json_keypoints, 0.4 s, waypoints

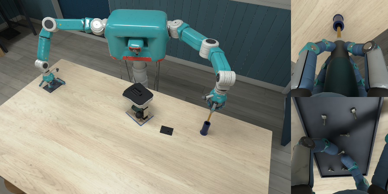R 253 -675 4, -1 0 -100, 98 21 -1, 13, tips 0 -13 111, 96 0 108, 0 13 111, -96 0 109. L 585 487 264, -2 -1 -100, -34 -94 2, 22, tips 0 18 122, 17 0 122, 0 -17 122, -18 0 123. Base. Camera 1287 197 1079, -67 -8 -74, -10 99 -1
{"right": {"points": [254.2, -675.5, 123.7, 237.4, -678.8, 3.9, 269.4, -672.0, 3.6], "thumb": [0.0, -12.8, 111.0], "index": [96.3, 0.0, 108.5], "middle": [0.0, 13.2, 111.4], "ring": [-95.8, 0.0, 108.9]}, "left": {"points": [587.4, 488.6, 384.1, 577.4, 467.4, 264.5, 591.9, 507.3, 263.8], "thumb": [0.0, 18.4, 122.2], "index": [17.2, 0.0, 122.2], "middle": [0.0, -17.4, 122.3], "ring": [-18.0, 0.0, 122.5]}, "base": [0.0, 0.0, 0.000]}

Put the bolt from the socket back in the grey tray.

{"right": {"points": [262.2, -683.4, 157.4, 245.4, -686.8, 37.5, 277.5, -680.0, 37.3], "thumb": [0.0, -13.4, 111.5], "index": [96.4, 0.0, 108.3], "middle": [0.0, 13.8, 111.3], "ring": [-96.5, 0.0, 108.6]}, "left": {"points": [587.1, 488.5, 385.1, 579.7, 474.4, 265.4, 589.1, 500.2, 264.9], "thumb": [1.0, -3.7, 108.4], "index": [-13.7, -8.0, 101.1], "middle": [4.0, 15.5, 99.3], "ring": [10.0, -10.0, 104.5]}}
